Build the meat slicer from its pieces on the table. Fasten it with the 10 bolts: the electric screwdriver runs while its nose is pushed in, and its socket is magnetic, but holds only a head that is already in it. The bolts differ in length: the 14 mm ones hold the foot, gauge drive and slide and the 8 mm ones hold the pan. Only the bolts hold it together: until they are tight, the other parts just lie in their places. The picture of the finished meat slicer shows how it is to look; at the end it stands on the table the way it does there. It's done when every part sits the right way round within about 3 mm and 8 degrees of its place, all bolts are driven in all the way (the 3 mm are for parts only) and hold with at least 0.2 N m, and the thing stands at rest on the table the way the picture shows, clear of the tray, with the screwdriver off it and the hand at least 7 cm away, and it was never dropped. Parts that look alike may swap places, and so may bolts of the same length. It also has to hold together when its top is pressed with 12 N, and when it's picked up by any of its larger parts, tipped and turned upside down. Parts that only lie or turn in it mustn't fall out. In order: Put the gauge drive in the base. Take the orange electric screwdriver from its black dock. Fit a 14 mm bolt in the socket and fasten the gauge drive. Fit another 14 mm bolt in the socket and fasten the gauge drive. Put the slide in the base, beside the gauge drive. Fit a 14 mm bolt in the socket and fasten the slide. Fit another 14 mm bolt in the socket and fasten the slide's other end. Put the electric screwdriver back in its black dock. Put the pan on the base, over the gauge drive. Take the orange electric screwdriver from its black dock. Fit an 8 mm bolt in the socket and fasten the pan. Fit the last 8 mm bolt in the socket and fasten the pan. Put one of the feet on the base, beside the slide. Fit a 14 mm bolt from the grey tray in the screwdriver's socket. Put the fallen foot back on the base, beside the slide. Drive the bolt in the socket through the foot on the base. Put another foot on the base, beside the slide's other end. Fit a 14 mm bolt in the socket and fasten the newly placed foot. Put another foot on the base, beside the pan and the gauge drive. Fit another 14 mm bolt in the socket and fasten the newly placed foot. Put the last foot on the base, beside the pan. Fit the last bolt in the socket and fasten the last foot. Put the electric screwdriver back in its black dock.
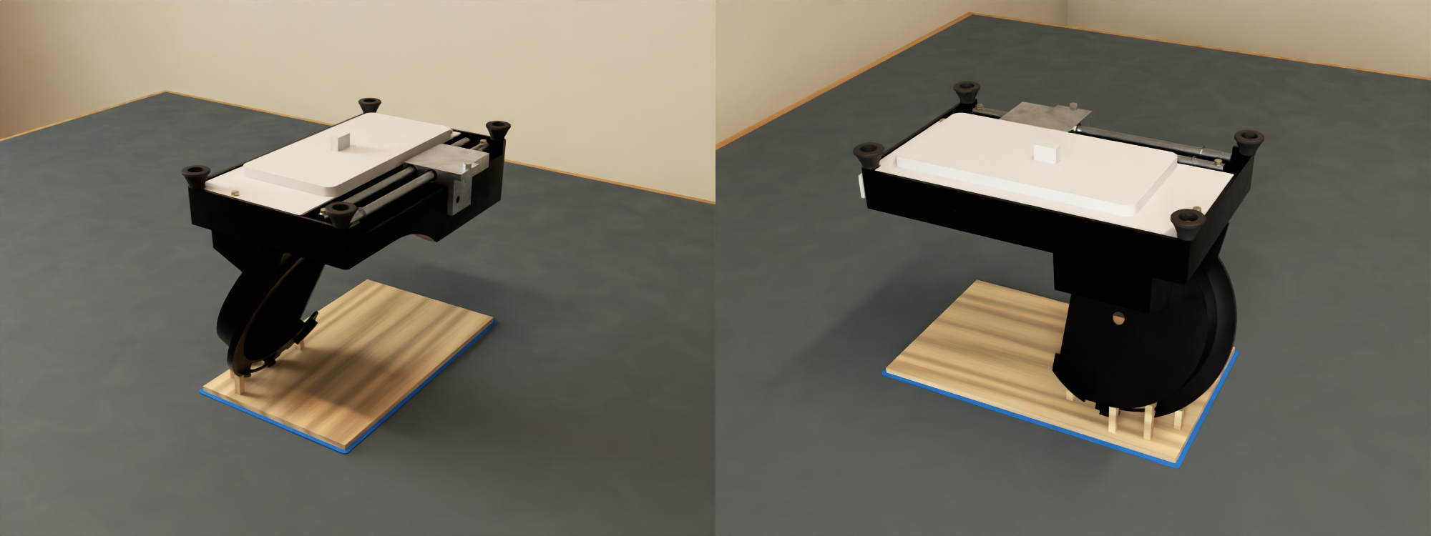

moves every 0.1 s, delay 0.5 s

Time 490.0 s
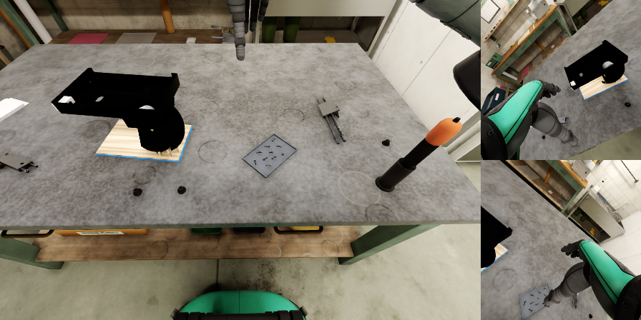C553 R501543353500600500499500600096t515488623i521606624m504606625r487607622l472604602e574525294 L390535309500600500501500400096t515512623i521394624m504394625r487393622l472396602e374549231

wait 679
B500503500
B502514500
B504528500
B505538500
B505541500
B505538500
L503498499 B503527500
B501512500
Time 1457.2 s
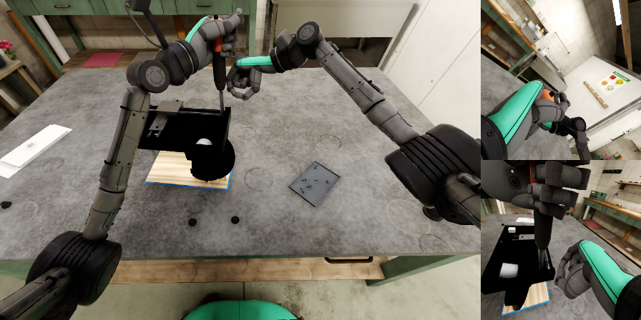C550 R497578368457586474425482563000t518541606i519551607m507544565r490542557l479541552e571558292 L506534362598495517517506402000t536435602i520464570m505465569r491469564l478468559e435591268

hold
hold
hold
hold
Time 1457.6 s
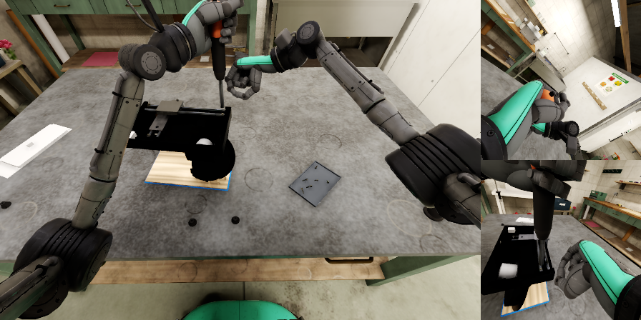C551 R497578368457587474425482563000t518541606i519551607m507544565r490542557l479541552e571558292 L505527362598494517517505402000t536435602i520464570m505465569r491469564l478468559e432587272

hold
Li502493486l500490488
hold
hold
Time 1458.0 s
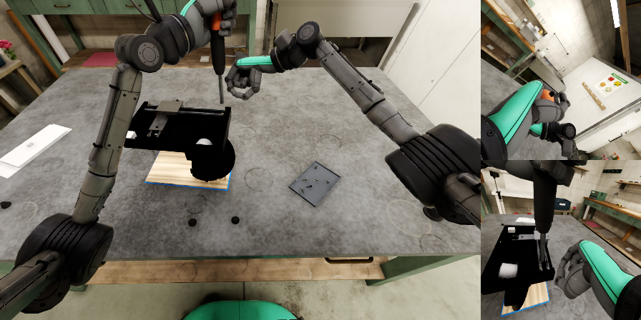C551 R497578368457586474425482563000t518541606i519551607m507544565r490542557l479541552e571558292 L505525362598494517517505402000t536435602i520464570m506465569r491469564l478468559e432586273

hold
Lm500490486
Lr499490491
hold
hold
hold
Ll500490489
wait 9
Li502493485r499490490
hold
hold
hold
Lt498496497m499491486
hold
hold
Lr500490491
hold
Lm500490486
hold
Lr500490490
Lt498496498
hold
Lm501490486
hold
Lt498496498
hold
hold
hold
hold
hold
hold
hold
hold
Lm500490486
hold
hold
hold
hold
hold
hold
hold
hold
Lt498495498
hold
R503499498 Lr499490491
R509499495500501500500
R519499491500502499500 Lm499491486
R531498485501502498500
R540497480501503497500
R545496477500504497500 Lt498495496
R546494476500505496500e544499475 Ll500490490
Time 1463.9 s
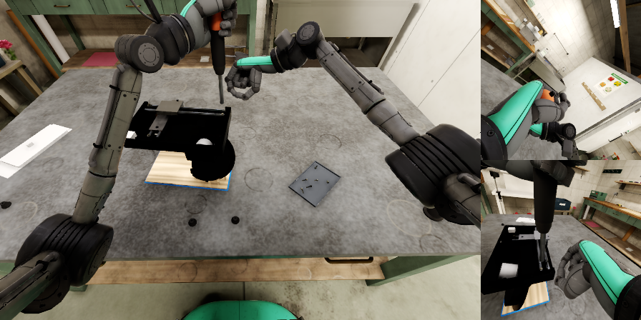C551 R498578368457587474425482563000t518541606i519551607m507544565r490542557l479541552e572558292 L505525362598494517517505402000t536435602i520464570m506465569r491469564l478468559e432586273

R546491476501507493500 Lm500490486
R546489476502510491500
R544487476502512490500 Ll500490489
R543486476502514488500
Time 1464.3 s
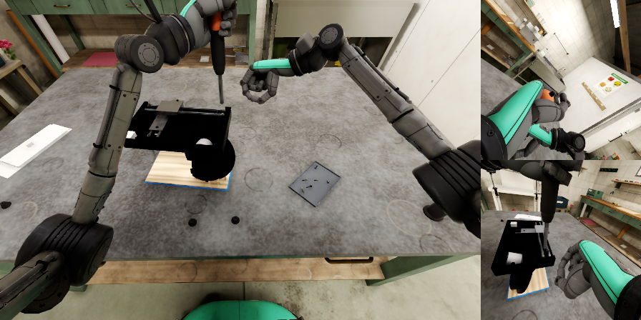C551 R510578362459588477427483566000t518541606i519551607m507544565r490542557l479541552e584561286 L505525362598494517517505402000t536435603i520464570m505465569r491469564l478468559e432586273

R543486478502515487500 Lm501491486
R543486479502515487500
R544486478502514488500 Lt498496498
R543487478502514488500 Lr500490490
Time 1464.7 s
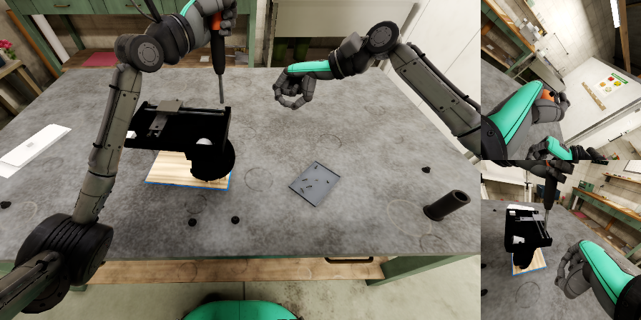C551 R532574351466593485435489576000t518541606i519551607m507544565r490542557l479541552e607558270 L505525362598494517517505402000t536434601i520464570m505465569r491469565l478468560e432586273

R542487479502514488500
R537488481502512489500
R527491486502509492500 Lr499490490
R516495491501506495500
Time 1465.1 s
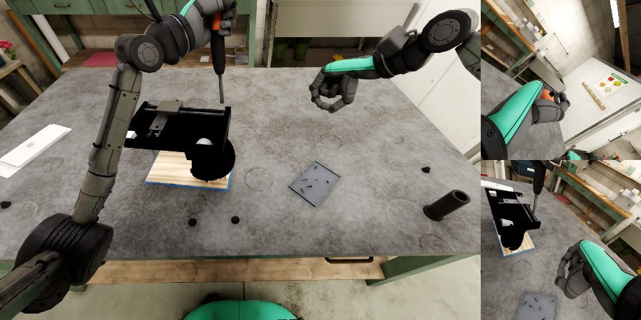C551 R549569343479598493450495587000t518541606i519551607m507544565r490542557l479541552e617551260 L505525362598494517517505402000t536434601i520464570m506465569r491469565l478468560e432586273

R507498496
hold
hold
Ll499490489
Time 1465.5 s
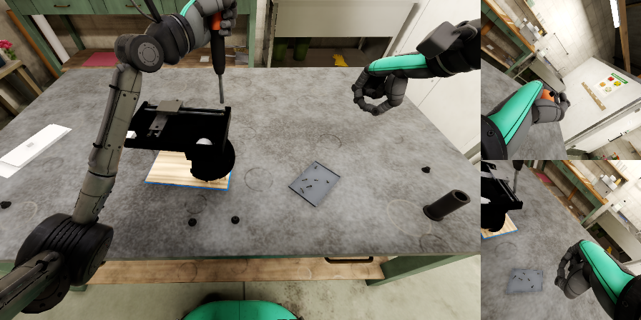C551 R567564334496600500468499595000t518541606i519551607m507544565r490542557l479541552e625541245 L505525362598494517517505402000t536435601i520464570m506465569r491469564l478468560e432586273

Lm500490486
hold
hold
hold
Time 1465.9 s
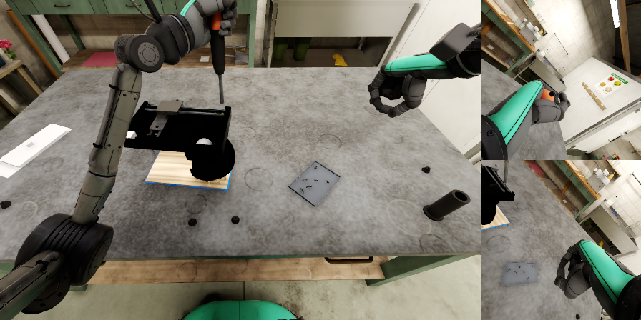C551 R572563332500600501473499596000t518541606i519551607m507544565r490542557l479541552e626538241 L505525362598494517517505402000t536435601i520464570m506465569r491469564l478468560e432586273

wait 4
B499497500
Ll500490488 B498493500
B497488500
B496484500
B495479500
B493475500
B492471500
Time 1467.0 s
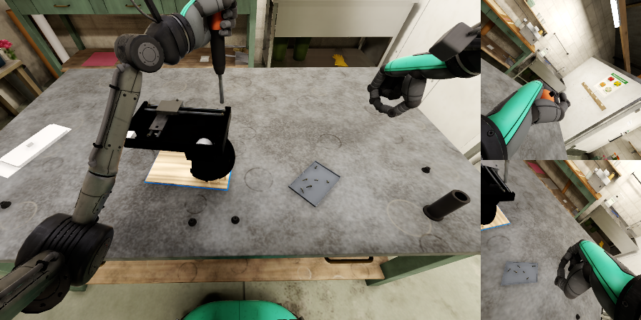C551 R572563332500600500473500596000t518541606i519551607m507544565r490542557l479541552e627538241 L505525362598494517517505402000t536435601i520464570m506465569r491469564l478468560e432586273

B491468500
B491464500
B490461500
B489457500
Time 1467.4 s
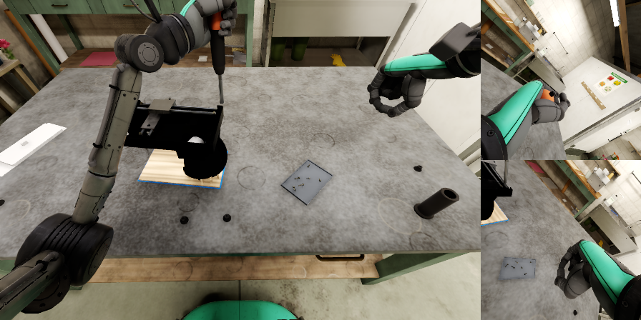C551 R572563332500600501473500596000t518541606i519551607m507544565r490542557l479541552e627538242 L505525362598494517517505402000t536435601i520464570m506465569r491469564l478468559e432586273

Lm499491486 B488455500
B487453500
Li501493486 B487451500
R500499499 Ll500490489 B487449500
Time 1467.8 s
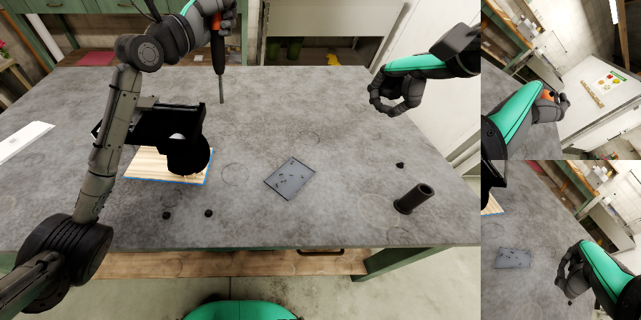C551 R572563332500600501473499596000t518541606i519551607m507544565r490542557l479541552e627538242 L505525362598494517517505402000t536435601i520464570m506465569r491469564l478468559e432586273

B486448500
Lm500490486 B485447500
B486446500
B486446500
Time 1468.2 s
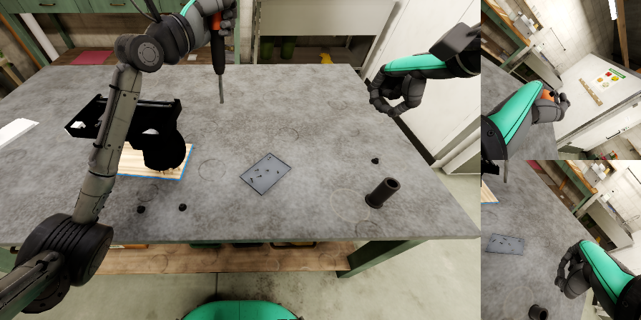C551 R572563332500600500473500596000t518541606i519551607m507544565r490542557l479541552e626538242 L505525362598494517517505402000t536435601i520464570m505465569r491469564l478468559e432586273

B486447500
Lm501491486 B486447500
B486448500
B487450500
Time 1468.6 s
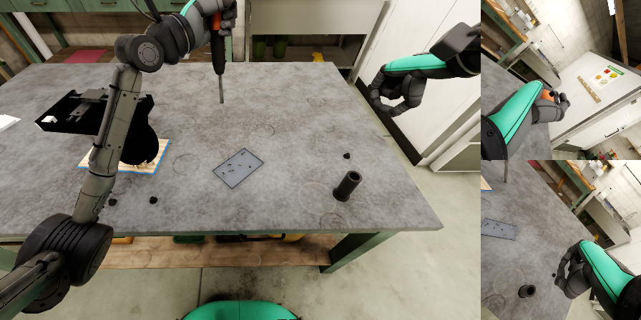C551 R572563332500600500473500596000t518541606i519551607m507544565r490542557l479541552e629538241 L505525362598494517517505402000t536435601i519464570m505465569r491469564l478468559e435586272

Li502493485 B487452500
B488454500
B489457500
B489460500
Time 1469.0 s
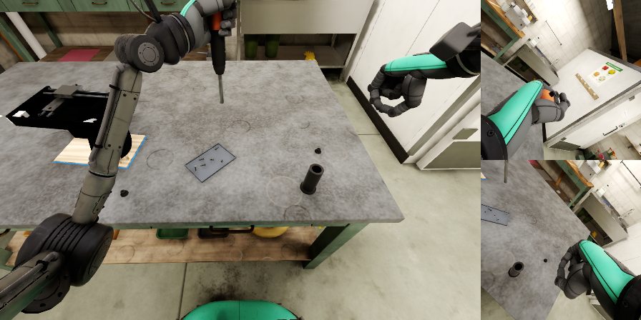C551 R572563332500600501473499596000t518541606i519551607m507544565r490542557l479541552e626538242 L505525362598494517517505402000t536435601i519464570m505465569r491469564l478468559e432586273

B490463500
B491466500
B492470500
B493474500
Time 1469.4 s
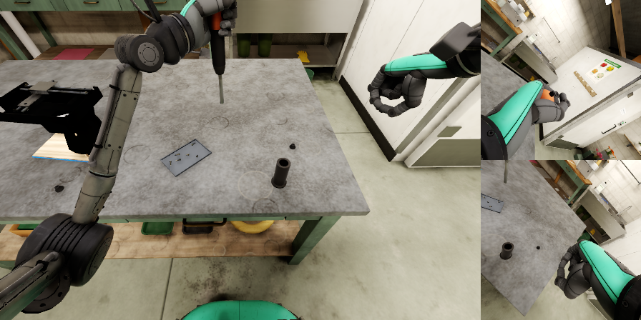C551 R572563332500600501473499596000t518541606i519551607m507544565r490542557l479541552e628538241 L505525362598494517517505402000t536435601i520464570m506465569r491469564l478468559e434586272

B494478500
B495482500
B497486500
B498491500
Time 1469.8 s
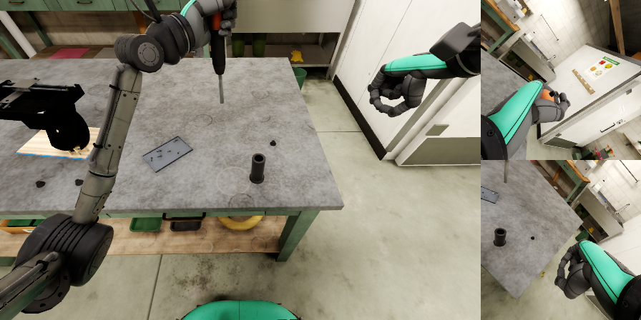C551 R572563332500600501473499596000t518541606i519551607m507544565r490542557l479541552e626538242 L505525362598494517517505402000t536435601i520464570m506465569r491469564l478468559e432586273

hold
hold
Lm500490486
hold
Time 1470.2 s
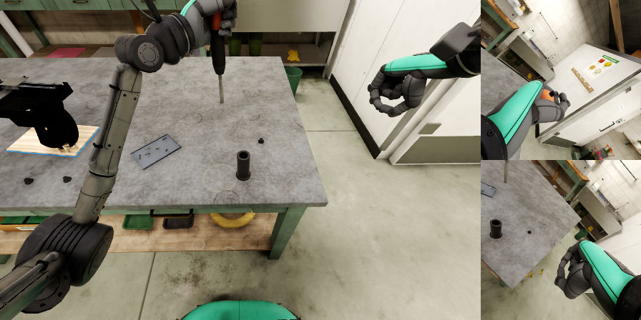C551 R571563332500600501473499596000t518541606i519551607m507544565r490542557l479541552e626538242 L505525362598494517517505402000t536435601i520464570m506465569r491469564l478468559e432586273

hold
hold
hold
hold
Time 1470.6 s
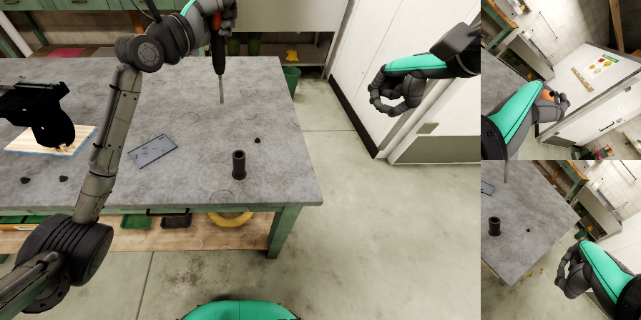C551 R572563332500600501473499596000t518541606i519551607m507544565r490542557l479541552e626538242 L505525362598494517517505402000t536435601i520464570m506465569r491469564l478468559e432586273

hold
hold
hold
hold
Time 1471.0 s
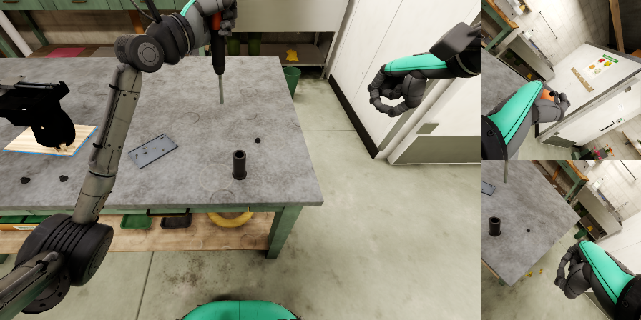C551 R572563332500600501473499596000t518541606i519551607m507544565r490542557l479541552e626538242 L505525362598494517517505402000t536435601i520464570m506465569r491469564l478468559e432586273

hold
hold
Lt497496498
hold
hold
hold
hold
hold
Lt498496498
hold
hold
Li502493486
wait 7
L501501498
L503506494500501501500t499495497
L506515489500503500500
L510524483500504500500
L513531479500505500500
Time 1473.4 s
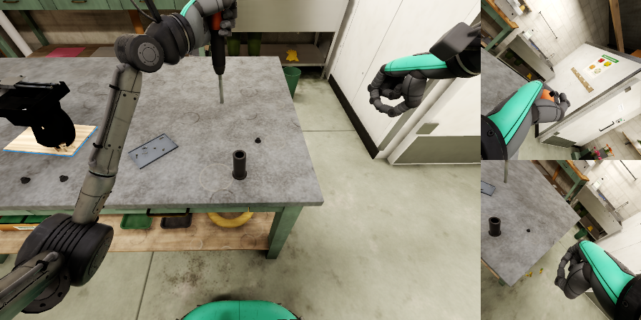C551 R572563332500600501473499596000t518541606i519551607m507544565r490542557l479541552e626538242 L505525362598494517517505402000t536435602i520464570m505465569r491469564l478468559e432586273

L514535477500506501500
L514536477500506501500
L514535477500506500500
L513530481500506500500
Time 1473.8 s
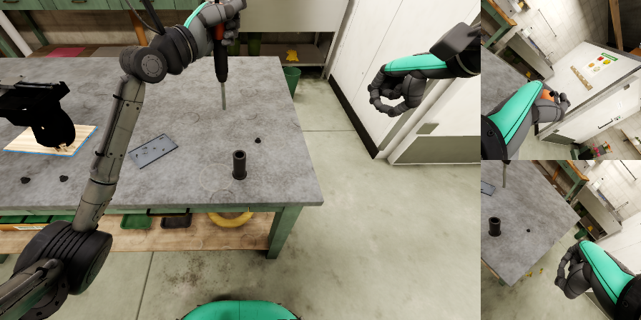C551 R572563332500600501473499596000t518541606i519551607m507544565r490542557l479541552e626538242 L507530358599493514515505401000t536435602i520464570m506465569r491469564l478468559e431588270

L509521487m499491486
L505512492500502501500
L502505496
L500501499500501501500
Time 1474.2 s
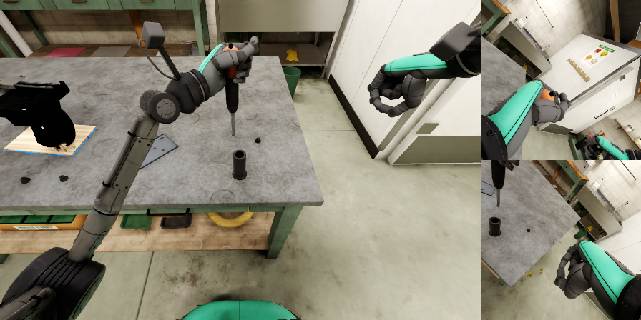C551 R572563332500600501473499596000t518541606i519551607m507544565r490542557l479541552e626538242 L513545348600493506507505400000t536435602i520464570m506465569r491469564l478468559e429594261

hold
Lm500490486
Lt497496498
hold
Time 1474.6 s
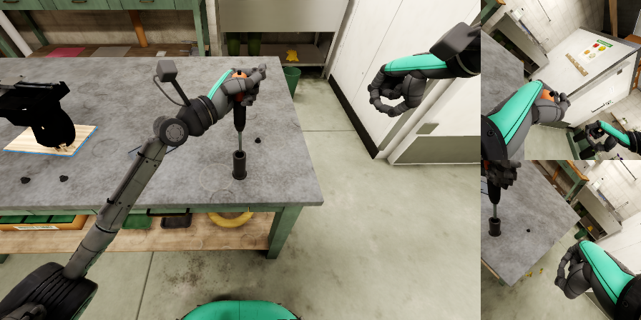C551 R572563332500600501473499596000t518541606i519551607m507544565r490542557l479541552e626538242 L517553343600493502502505400000t536435602i520464570m505465569r491469564l478468559e426596255

hold
Li502493485m501491486
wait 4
Ll499490490
hold
hold
hold
Ll500490489
hold
hold
Lt498495497
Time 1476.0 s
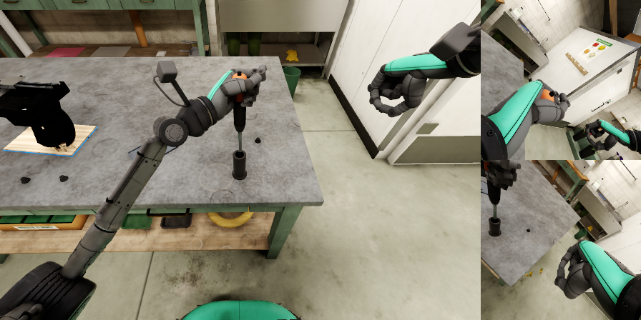C551 R572563332500600501473499596000t518541606i519551607m507544565r490542557l479541552e626538242 L517554343600493501502505400000t536435602i520464570m506465569r491469564l478468559e426596255

hold
Lm500490486
hold
hold
hold
hold
hold
hold
hold
hold
hold
hold
hold
hold
hold
Ll500490488
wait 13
Lt499495497
Lm499491486
hold
Ll499490489
hold
L500500500
L500502500m500490486
L500508501l500490489
L500514501499500501500
L500520501
L500525500t498496498m501491486
L500528500i501493486
L500529500
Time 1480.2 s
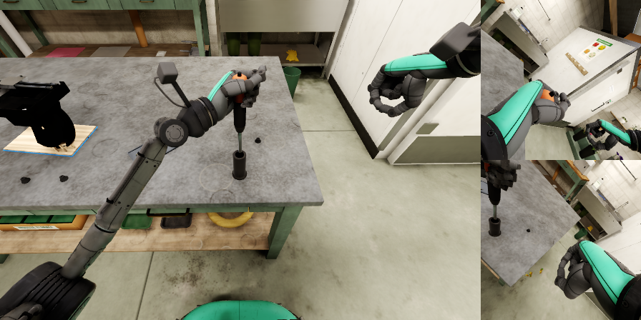C551 R572563332500600501473499596000t518541606i519551607m507544565r490542557l479541552e626538242 L517554343600493501501505400000t537435602i520464570m505465569r491469564l478468559e426596255

L499528500
L498524500t497495497
L499518500
L500513500
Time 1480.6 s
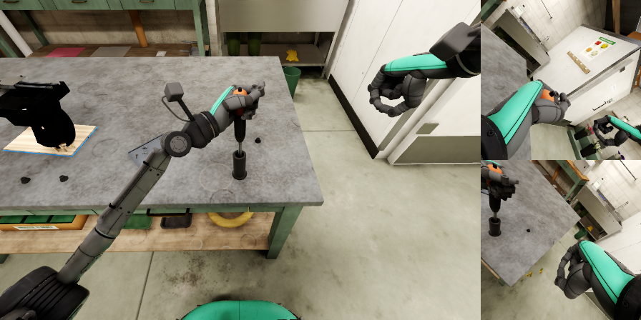C551 R572563332500600501473499596000t518541606i519551607m507544565r490542557l479541552e626538242 L517566344600493501501504400000t537435602i520464570m506465569r491469564l478468559e423596253

L500509500
L500505500
L500503500
hold
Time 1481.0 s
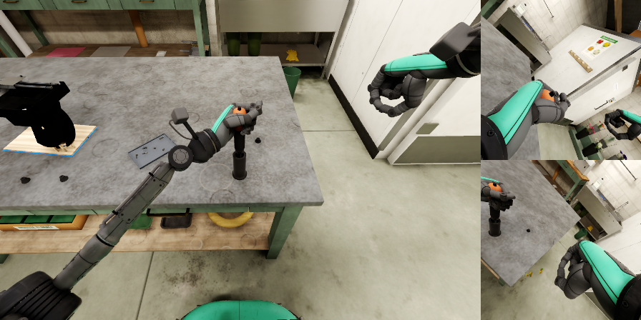C551 R572563332500600501473499596000t518541606i519551607m507544565r490542557l479541552e626538242 L517576344600493501501504400000t536435602i520464570m506465569r491469564l478468559e421596251

hold
L500499500
Li502493485
hold
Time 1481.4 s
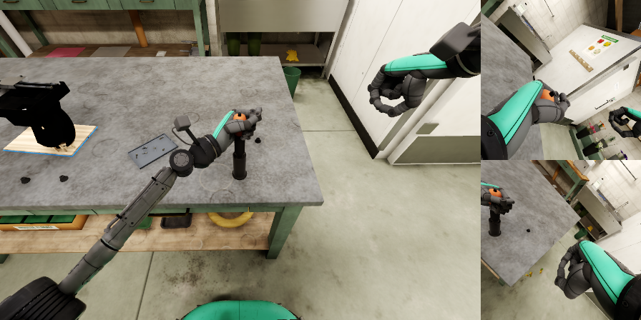C551 R572563332500600501473499596000t518541606i519551607m507544565r490542557l479541552e626538242 L517579344600493501501504400000t536435602i520464570m506465569r491469564l478468559e423598250

hold
Lm500490486
Lt498496498
Ll500490489
hold
L500499499500500500500t499500500i501497496m500499498r499496496l501497498
Lt499506506i500501505m500498501r499496497
L500500500t496522517i501495532m500495519r500499505l501498501
Lt489550522i502467552m499469546r499484539l500497521
Lt484558515i504433545m499439550r497448555l497473544
Lt487549504i501441521m499444532r498434545l493437539
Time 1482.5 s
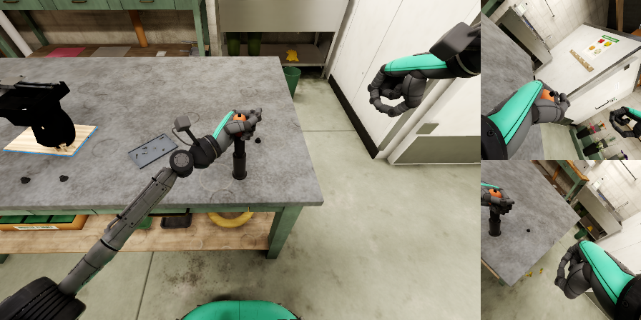C551 R572563332500600501473499596000t518541606i519551607m507544565r490542557l479541552e626538242 L517579344600493501502504400000t536435602i520464570m505465569r491469564l478468559e423598250

Lt489530497i500465500m500460508r499448516l494433516
Li498488497m500482500r500477500l498457496
Lt496506498m500491499r500487498l502486495
Lr499491499l501496498
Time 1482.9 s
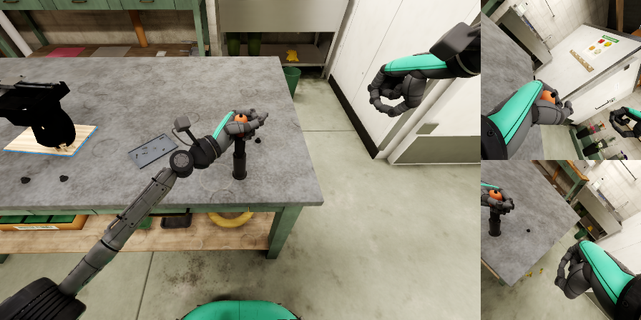C551 R572563332500600501473499596000t518541606i519551607m507544565r490542557l479541552e626538242 L516579344600493501502504400000t533459620i520458605m505459594r490468578l477468568e423598250

Lt499501500l500498499
hold
hold
hold
